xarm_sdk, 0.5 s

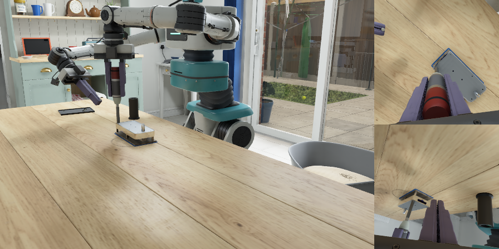R 487 2 854, -44 62 -64, -76 -64 -9, 2. L 453 170 909, 0 0 -100, -86 52 0, 31. Base. Camera 763 1348 1112, -43 -87 -26, -90 44 0
right.set_servo_cartesian([487.3, 1.5, 853.7, -171.9, 49.4, -44.0])
right.set_gripper_position(10)
left.set_servo_cartesian([452.7, 169.5, 909.1, 179.9, -0.1, -121.1])
left.set_gripper_position(209)
base.move(0.0, 0.0, 0.0)

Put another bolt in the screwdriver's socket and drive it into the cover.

right.set_servo_cartesian([467.5, 58.3, 852.8, -174.7, 61.7, -51.9])
right.set_gripper_position(2)
left.set_servo_cartesian([452.6, 169.6, 904.7, 180.0, -0.2, -121.1])
left.set_gripper_position(0)
